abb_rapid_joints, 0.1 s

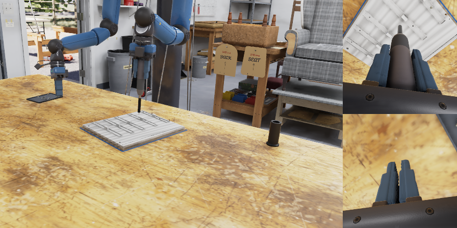R joints 10 1 80 15 -74 -168, 461 -225 811, 16 22 -96, -39 -88 -27, 8. L joints 7 0 112 2 -110 14, 428 253 972, 3 -2 -100, -35 93 -4, 31. Torso joints 810. Base. Camera 1426 1058 1244, -79 -52 -32, -56 83 5
T_ROB_R: MoveAbsJ [9.5,0.8,80.3,14.7,-74.4,-168.2], vmax, fine, tool0;
T_ROB_R: g_MoveTo 7.6;
T_ROB_L: MoveAbsJ [7.1,-0.3,112.2,1.7,-110.0,14.3], vmax, fine, tool0;
T_ROB_L: g_MoveTo 31.4;
Set_torso [810.0];
Set_base [0.0,0.0,0.0];

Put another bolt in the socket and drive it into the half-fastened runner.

T_ROB_R: MoveAbsJ [14.5,9.0,69.6,10.3,-81.9,-163.4], vmax, fine, tool0;
T_ROB_R: g_MoveTo 8.8;
T_ROB_L: MoveAbsJ [11.0,-0.3,111.0,0.6,-110.0,4.3], vmax, fine, tool0;
T_ROB_L: g_MoveTo 0.1;
Set_base [0.0,-0.1,0.0];
